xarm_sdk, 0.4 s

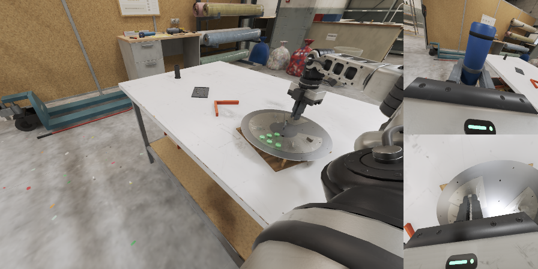R 284 -694 69, 0 0 -100, -94 33 0, 7. L 507 213 266, 94 -34 -1, -34 -94 1, 34. Base. Head -40 38. Camera 106 -55 403, 60 -51 -62, -64 -77 0
right.set_servo_cartesian([283.9, -694.5, 69.0, 179.9, 0.1, -109.3])
right.set_gripper_position(52)
left.set_servo_cartesian([507.5, 213.2, 266.3, 124.8, -89.4, 35.3])
left.set_gripper_position(262)
base.move(0.0, 0.0, 0.0)
head.move(-40.1, 38.1)

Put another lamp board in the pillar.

right.set_servo_cartesian([283.6, -691.4, 68.9, 179.9, 0.2, -109.3])
right.set_gripper_position(0)
left.set_servo_cartesian([507.3, 213.1, 267.0, 123.7, -89.4, 36.4])
left.set_gripper_position(0)
base.move(-0.3, 0.0, 0.0)
